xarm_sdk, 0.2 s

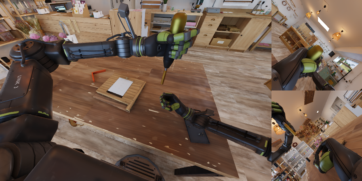R 401 -11 161, -39 92 9, 90 36 26, 0, tips 18 40 106, 19 52 108, 7 45 63, -10 43 56, -22 42 51. L 360 -44 452, -69 -72 9, -72 67 -18, 0, tips 36 -65 103, 20 -35 72, 5 -33 72, -9 -29 69, -20 -28 67. Base. Head 17 47. Camera 99 23 540, 65 20 -73, 29 -96 0
right.set_servo_cartesian([400.7, -10.8, 160.6, 70.4, -73.8, -138.0])
right.set_gripper_position(0)
right.move_thumb(17.6, 39.6, 105.9)
right.move_index(19.1, 51.8, 107.5)
right.move_middle(6.6, 44.7, 62.6)
right.move_ring(-10.0, 43.4, 55.7)
right.move_little(-21.7, 41.7, 50.9)
left.set_servo_cartesian([359.8, -43.9, 452.3, -64.7, -78.3, 111.2])
left.set_gripper_position(0)
left.move_thumb(36.3, -64.9, 102.5)
left.move_index(19.5, -34.9, 72.4)
left.move_middle(5.5, -33.4, 72.3)
left.move_ring(-8.9, -28.6, 69.2)
left.move_little(-20.4, -27.8, 67.5)
base.move(0.0, 0.0, 0.0)
head.move(16.8, 46.8)

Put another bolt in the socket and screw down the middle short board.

right.set_servo_cartesian([401.9, -1.7, 163.6, 39.7, -78.9, -110.6])
right.move_thumb(17.9, 43.6, 103.8)
right.move_index(19.5, 48.0, 105.4)
right.move_middle(6.6, 44.7, 63.1)
right.move_ring(-10.2, 43.1, 55.6)
right.move_little(-21.2, 41.4, 51.1)
left.set_servo_cartesian([359.7, -43.8, 452.7, -66.7, -78.5, 113.2])
left.set_gripper_position(4)
left.move_thumb(33.5, -74.5, 96.4)
left.move_index(21.1, -41.9, 52.9)
left.move_middle(5.2, -43.7, 52.6)
left.move_ring(-10.6, -41.7, 47.2)
left.move_little(-21.6, -38.7, 48.5)
base.move(0.1, -0.1, 0.0)
